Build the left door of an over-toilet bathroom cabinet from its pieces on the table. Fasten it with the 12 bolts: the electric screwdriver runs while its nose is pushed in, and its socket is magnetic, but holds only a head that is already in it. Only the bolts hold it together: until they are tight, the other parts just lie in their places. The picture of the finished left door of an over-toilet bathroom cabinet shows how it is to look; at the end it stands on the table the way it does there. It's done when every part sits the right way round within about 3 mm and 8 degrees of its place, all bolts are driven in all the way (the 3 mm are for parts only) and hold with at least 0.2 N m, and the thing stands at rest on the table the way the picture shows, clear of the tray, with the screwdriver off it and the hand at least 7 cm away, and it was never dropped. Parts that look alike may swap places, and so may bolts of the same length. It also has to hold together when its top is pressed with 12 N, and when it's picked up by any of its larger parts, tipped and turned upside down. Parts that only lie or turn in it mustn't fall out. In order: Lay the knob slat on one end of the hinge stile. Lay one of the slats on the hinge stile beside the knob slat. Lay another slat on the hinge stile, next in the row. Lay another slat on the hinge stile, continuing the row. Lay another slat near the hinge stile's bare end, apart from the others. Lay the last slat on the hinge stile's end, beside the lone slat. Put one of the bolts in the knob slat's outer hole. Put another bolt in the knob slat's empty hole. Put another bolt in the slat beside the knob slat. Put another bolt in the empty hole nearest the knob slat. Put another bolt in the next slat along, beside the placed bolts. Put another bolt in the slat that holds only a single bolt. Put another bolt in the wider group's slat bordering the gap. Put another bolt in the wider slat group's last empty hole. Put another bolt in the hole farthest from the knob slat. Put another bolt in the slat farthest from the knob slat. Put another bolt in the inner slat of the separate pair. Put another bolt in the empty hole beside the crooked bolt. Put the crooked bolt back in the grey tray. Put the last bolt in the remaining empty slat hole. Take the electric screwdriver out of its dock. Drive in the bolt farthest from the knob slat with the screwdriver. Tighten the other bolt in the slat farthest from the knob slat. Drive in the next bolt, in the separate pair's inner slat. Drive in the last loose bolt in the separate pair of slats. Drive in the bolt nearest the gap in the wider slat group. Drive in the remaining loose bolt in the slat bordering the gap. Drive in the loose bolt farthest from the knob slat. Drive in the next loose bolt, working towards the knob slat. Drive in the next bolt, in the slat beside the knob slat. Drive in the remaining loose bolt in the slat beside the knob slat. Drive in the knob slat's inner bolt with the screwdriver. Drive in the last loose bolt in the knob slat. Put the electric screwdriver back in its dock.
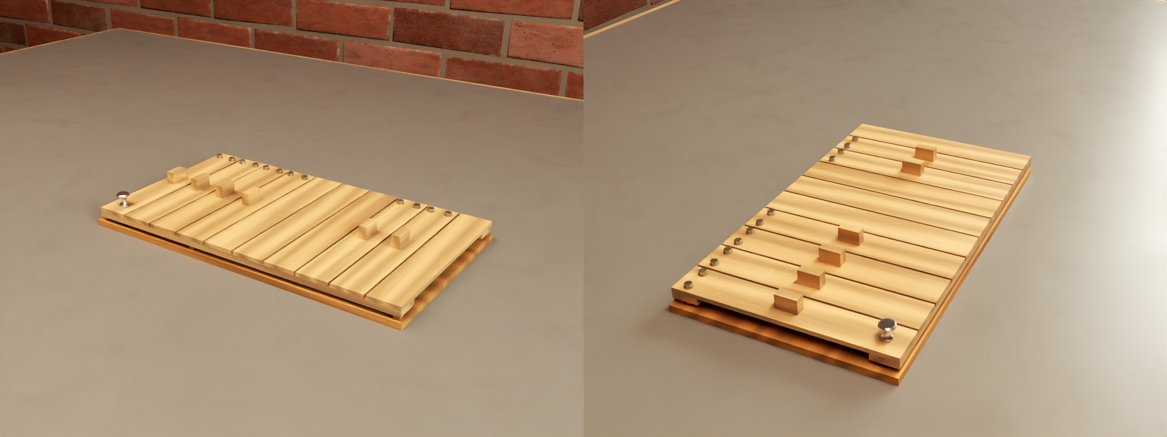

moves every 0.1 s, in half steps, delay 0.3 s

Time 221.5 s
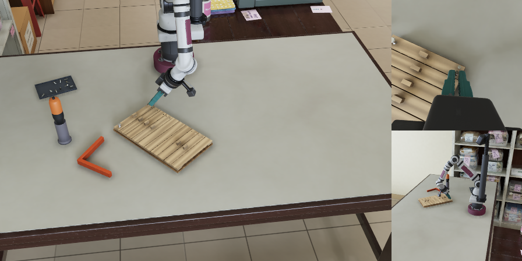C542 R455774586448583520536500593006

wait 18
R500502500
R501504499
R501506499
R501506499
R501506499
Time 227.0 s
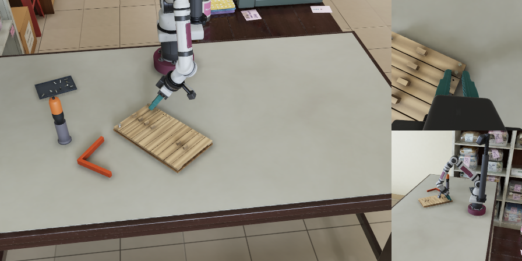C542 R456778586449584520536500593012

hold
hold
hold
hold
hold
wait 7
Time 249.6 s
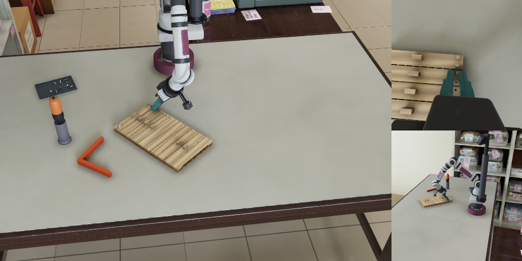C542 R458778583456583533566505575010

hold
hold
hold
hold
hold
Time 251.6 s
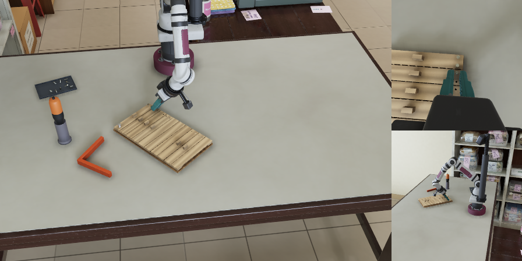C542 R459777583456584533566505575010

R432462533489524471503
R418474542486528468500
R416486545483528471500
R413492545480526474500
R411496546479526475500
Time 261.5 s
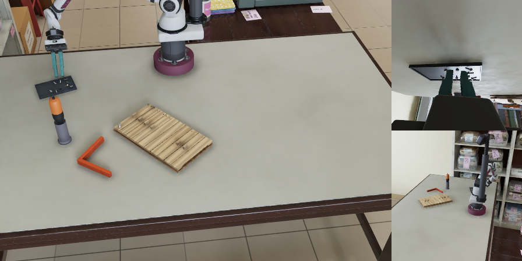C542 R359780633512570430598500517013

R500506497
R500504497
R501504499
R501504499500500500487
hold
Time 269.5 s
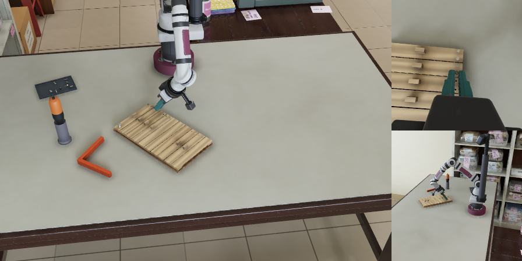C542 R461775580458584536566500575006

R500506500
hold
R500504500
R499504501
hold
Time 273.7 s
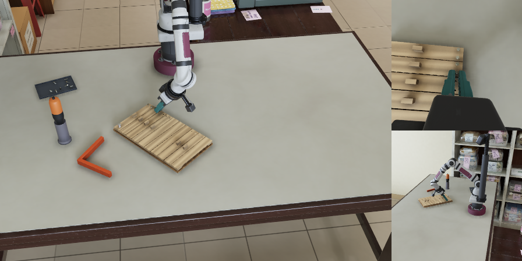C542 R461778581458584536566500575006

hold
hold
hold
hold
hold
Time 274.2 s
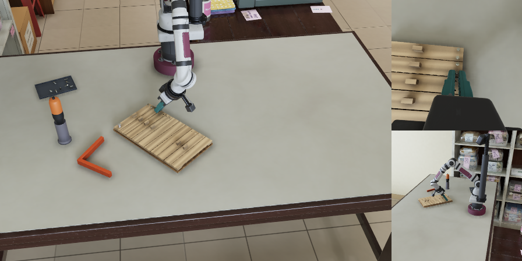C542 R461778581458584536566500575006

hold
hold
hold
hold
hold
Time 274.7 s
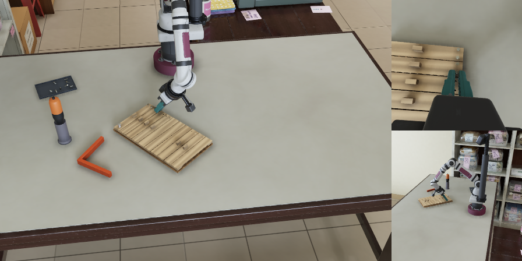C542 R461778581458584536566500575006

hold
hold
hold
hold
R500500500500500500515
R500500500500500500504
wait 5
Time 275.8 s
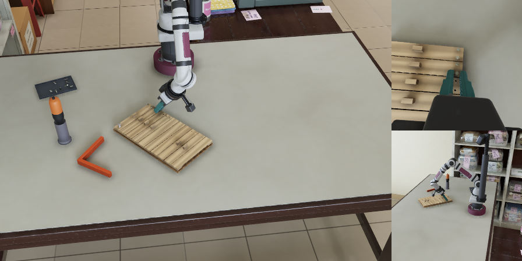C542 R461778581458584536566500575010

hold
hold
hold
hold
hold
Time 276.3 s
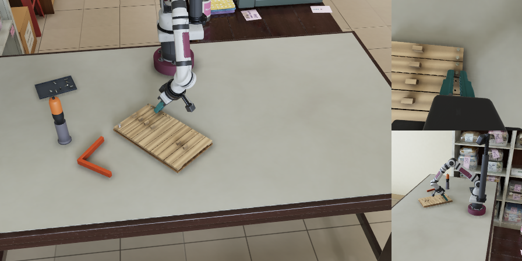C542 R461778581458584536566500575010

hold
hold
hold
hold
hold
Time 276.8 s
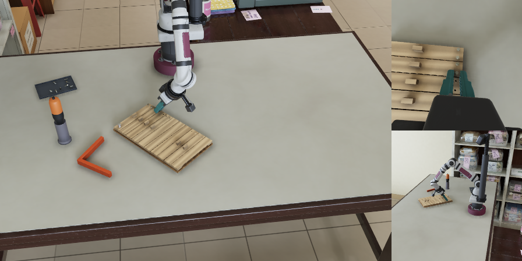C542 R461778581458584536566500575010

hold
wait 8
R501496499
R503492497
R504478496503496497500
R504462493504490493500
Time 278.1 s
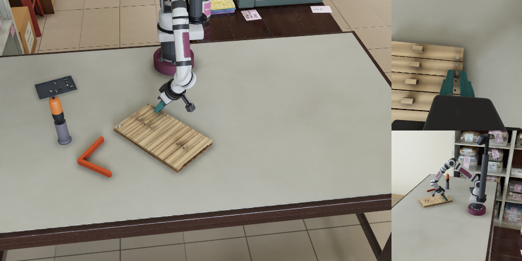C542 R461778581458584536566500575010

R489456500509474484500
R468460517516454474500
R452470526518442468500
R443480532518440468500
R439488534517438472500
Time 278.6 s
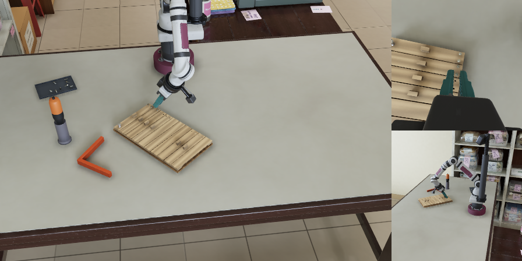C542 R460769580461586534554491584010

R436492537516436474500
R435494538516434474500
R434496540515432478500
R432498538515432481500
R432500541515432484500
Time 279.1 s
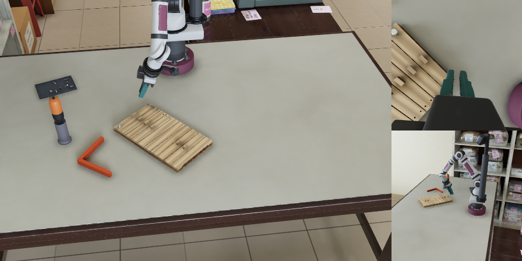C542 R444765589469591527494470595010

R432502541515432487500
R431504540515430489500
R431504540517430494500
R431506540518430495500
R431506540518430498500
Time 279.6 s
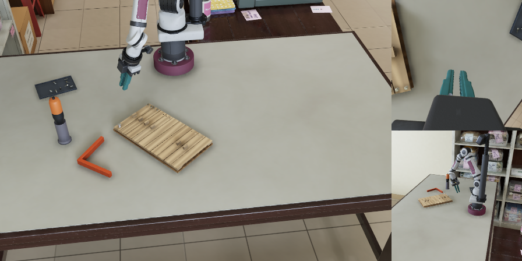C542 R426765600471594519435466568010

R432506541520430499500
R434506540521430501500
R432506538523432502500
R434508540524432503500
R435510538524432506500
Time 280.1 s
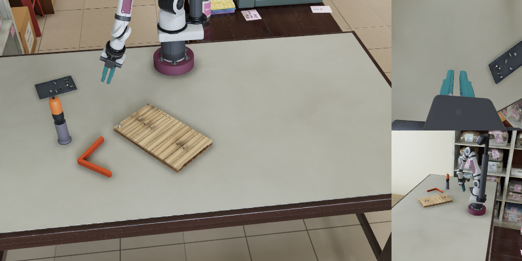C542 R408767610465593513407464508010

R436510537527434509500
R438510538530434509500
R438510538530434509500
R436510537532436510500
R436512537534438510500
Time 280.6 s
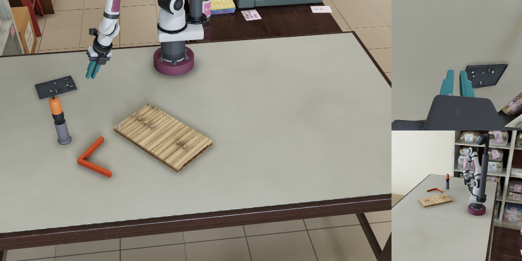C542 R391770620456589509423467445010

R438516535536438511500
R443518532534444510500
R452518529532450510500
R465516520523466508500
R482512511512482505500
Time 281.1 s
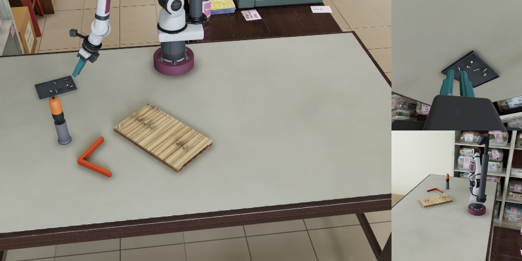C542 R375774630446584506470487405010

R493508505506492503500
hold
hold
hold
hold
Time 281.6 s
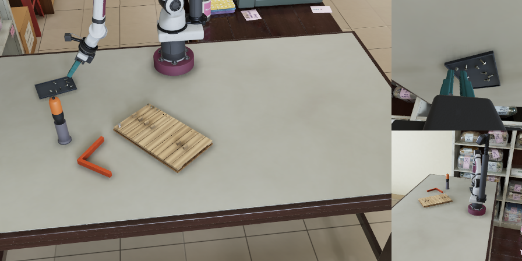C542 R369777634441581505492501400010

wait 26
R496504502500498500500
R490508502500496500500
R485514502500492500500
R479518502500490500500
R483516501500490500500
R489510500
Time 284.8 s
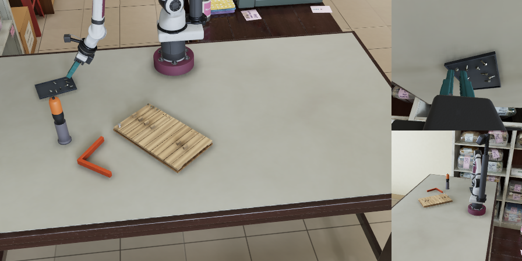C542 R367778634441581504494501400010

R494508500499496501500
R497506500
R499504499500500500500
R499504499
hold
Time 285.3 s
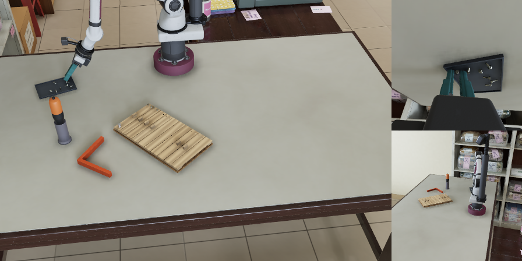C542 R364782634441580500501500400010

R500504500
R500504500500500500490
hold
hold
hold
hold
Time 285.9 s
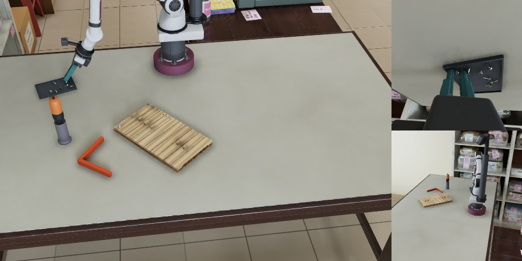C542 R364782634440580500500500400007

hold
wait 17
R500498500
R500490500
R510474495496506499500
R522458488487516499500
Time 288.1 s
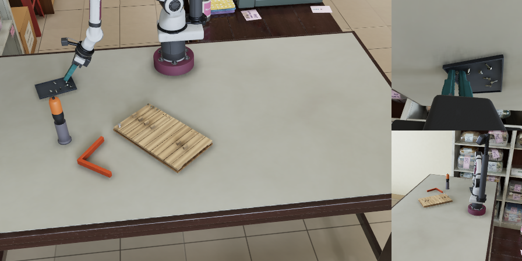C542 R364782634440580500500500400006

R543454474477534498500
R565458462467552497500
R579466456462560497500
R583474454459562498500
R583480454456560498500
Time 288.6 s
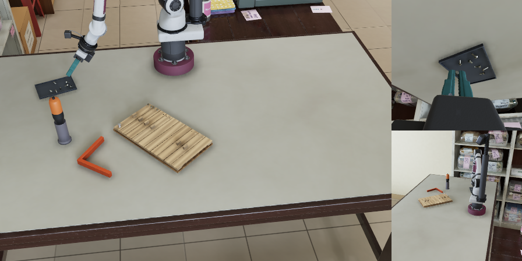C542 R371773630441581501482488402006

R586482454456560498500
R589486451456560498500
R587488450455560499500
R587490450455560499500
R590490449455558499500
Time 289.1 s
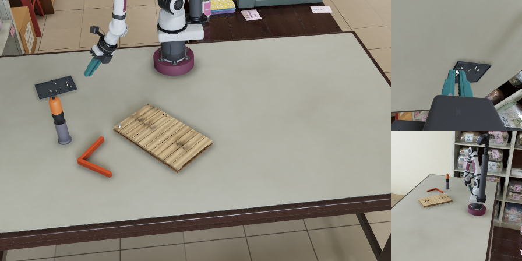C542 R393766618442582503435456437006

R591494448452556499500
R593498447449556499500
R594500448448554498500
R594500448448554498500
R594502448447552495500
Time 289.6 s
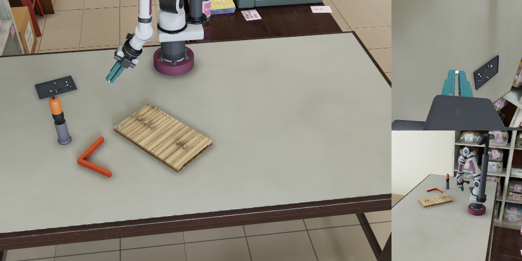C542 R416763605441581499419441501006

R594506448446550494500
R593510447445550495500
R590514447443550494500
R587522447443548491500
R584530450446544491500
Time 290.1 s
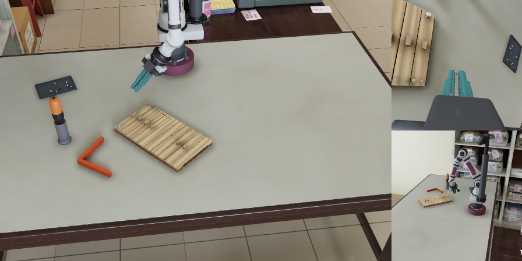C542 R441763591438578489435458564006

R565538462459534492500
R543544477473520494500
R521534489486510495500
R507522495
R501510499
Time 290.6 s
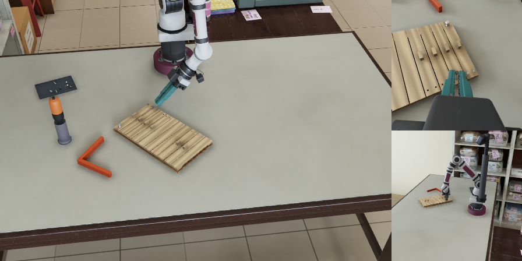C542 R461771580436574480465496594006

hold
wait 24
R501502499
R503504500
R501506501
R501508501
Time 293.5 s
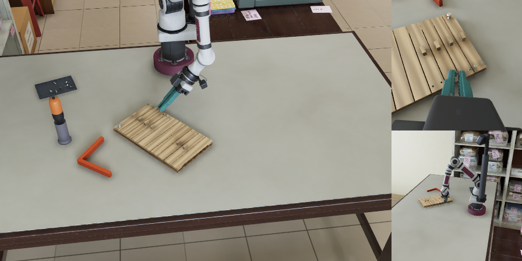C542 R463775579437574479468500595006

R500506500
R500506500
hold
R499502499
R499502499
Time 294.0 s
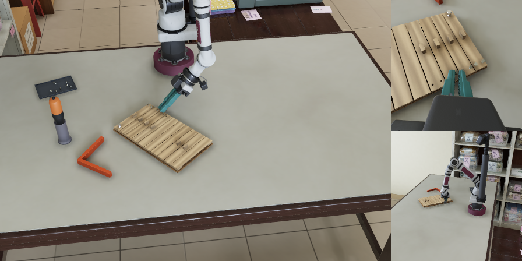C542 R464777579437574479468500595006

hold
R499502501
hold
hold
hold
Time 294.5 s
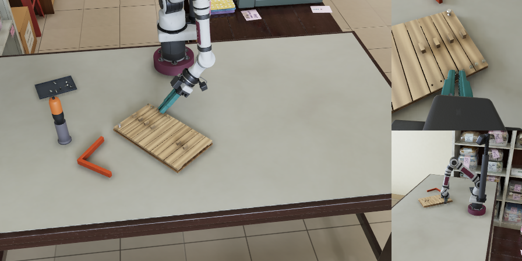C542 R463778579437574479468500595006

hold
hold
hold
hold
hold
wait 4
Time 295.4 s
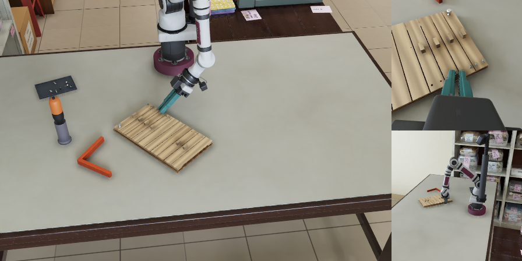C542 R463778579437574478468500595006

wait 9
R500500500500500500514
R500500500500500500504
hold
hold
hold
hold
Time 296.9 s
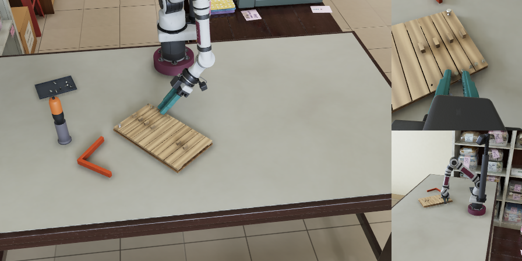C542 R463778579437574478468500595020

hold
hold
hold
hold
hold
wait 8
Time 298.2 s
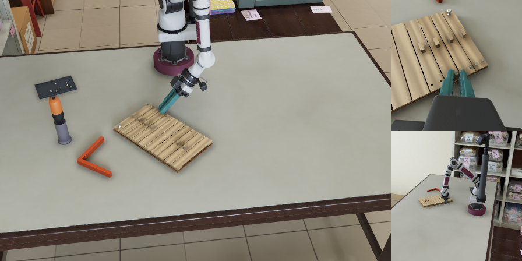C542 R463778579437574478468500595010

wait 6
R504496501
R507488504
R512474508504498501500
R505462515513494504500
R470458524530486509500
R433462531547480514503
R412474533557476512500
R402486535558476507500
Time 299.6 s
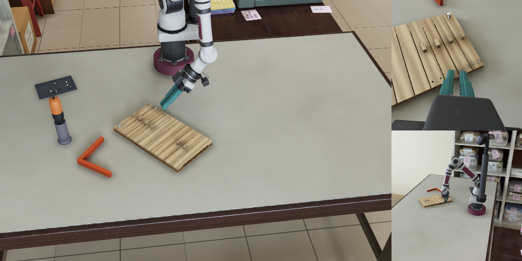C542 R465772581437575480466496594010

R399492533558476505500
R398496531558476502500
R398500531557476498500
R399502530555474496500
R399502527553472492500
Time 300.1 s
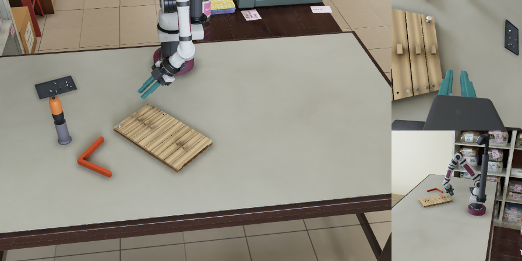C542 R443766589434575502449452571013

R399504527552472488500
R399506527552472485500
R398506526550470484500
R399508527549468482500
R402510527547468478500
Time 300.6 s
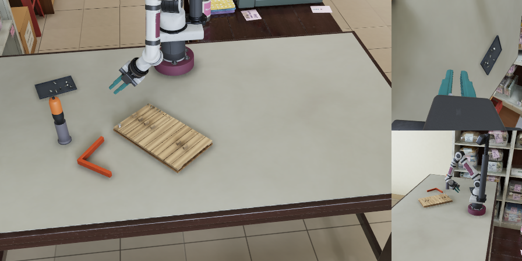C542 R416767597437574524431432526013

R401512525546466477500
R402512524544466475500
R402516524544464473500
R402518524543464471500
R403518523540464471500
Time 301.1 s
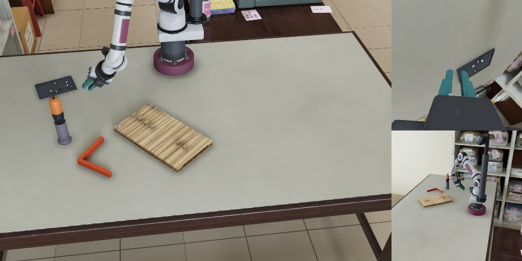C542 R389769603443572539418448477013

R410520521536464473500
R426520519529470478500
R444516514521478484500
R465512506511486491500
R482510502506492497500
